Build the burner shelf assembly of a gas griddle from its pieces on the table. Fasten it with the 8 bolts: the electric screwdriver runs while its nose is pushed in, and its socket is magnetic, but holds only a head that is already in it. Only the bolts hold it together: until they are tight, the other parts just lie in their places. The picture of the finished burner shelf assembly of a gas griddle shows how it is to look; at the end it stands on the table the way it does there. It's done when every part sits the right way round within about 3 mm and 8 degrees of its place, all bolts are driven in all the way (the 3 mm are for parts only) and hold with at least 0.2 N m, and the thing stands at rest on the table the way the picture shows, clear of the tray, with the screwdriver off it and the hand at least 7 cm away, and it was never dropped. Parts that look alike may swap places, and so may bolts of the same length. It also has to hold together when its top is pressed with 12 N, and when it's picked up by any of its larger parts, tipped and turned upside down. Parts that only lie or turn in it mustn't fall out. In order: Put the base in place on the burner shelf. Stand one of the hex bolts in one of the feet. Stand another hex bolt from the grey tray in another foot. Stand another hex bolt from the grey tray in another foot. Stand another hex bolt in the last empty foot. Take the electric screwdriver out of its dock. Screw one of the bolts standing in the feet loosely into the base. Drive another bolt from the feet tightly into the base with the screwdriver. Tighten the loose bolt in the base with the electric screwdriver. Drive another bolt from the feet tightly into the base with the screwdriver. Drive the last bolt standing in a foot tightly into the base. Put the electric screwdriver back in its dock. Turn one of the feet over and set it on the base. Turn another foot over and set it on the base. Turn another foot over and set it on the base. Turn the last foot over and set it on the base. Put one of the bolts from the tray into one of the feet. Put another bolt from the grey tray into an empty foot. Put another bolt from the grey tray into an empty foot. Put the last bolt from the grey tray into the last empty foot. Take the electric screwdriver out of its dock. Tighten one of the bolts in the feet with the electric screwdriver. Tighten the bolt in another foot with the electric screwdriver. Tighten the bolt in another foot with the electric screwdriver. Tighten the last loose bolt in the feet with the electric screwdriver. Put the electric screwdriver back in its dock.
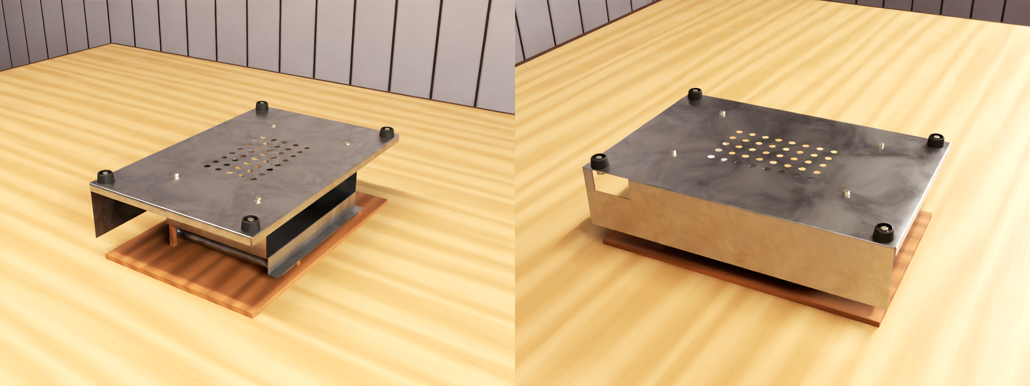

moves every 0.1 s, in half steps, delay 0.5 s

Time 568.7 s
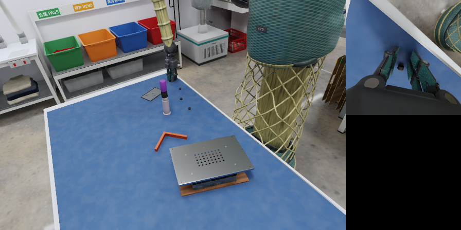C538 R478701623497600496575500434032e473523626

hold
hold
hold
hold
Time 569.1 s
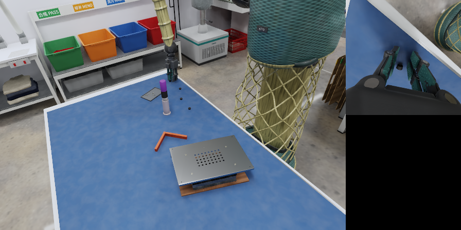C538 R479701623497600496575500434032e473524627

hold
hold
hold
hold
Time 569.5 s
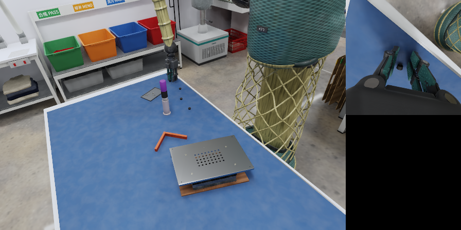C538 R479701623497600496575500434032e473524627

hold
hold
hold
hold
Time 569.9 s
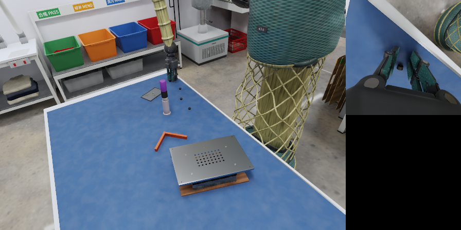C538 R479701623497600496575500434032e473524627

hold
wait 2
R500500500
R498500500500500500468
hold
